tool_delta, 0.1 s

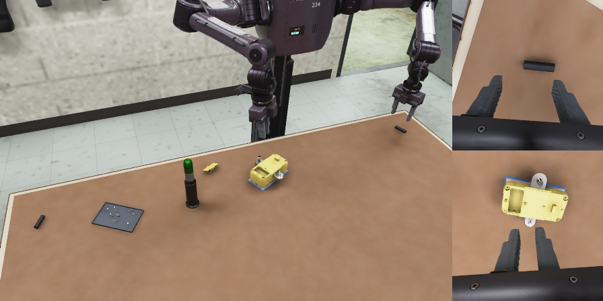R 124 763 985, 11 99 -5, 51 -1 86, 18. L 738 899 1278, 0 100 0, 62 0 -78, 60. Base. Camera 1736, -1 65 76, 100 1 0

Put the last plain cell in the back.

R504486462499497490500 L500499507500500500500 B500500500
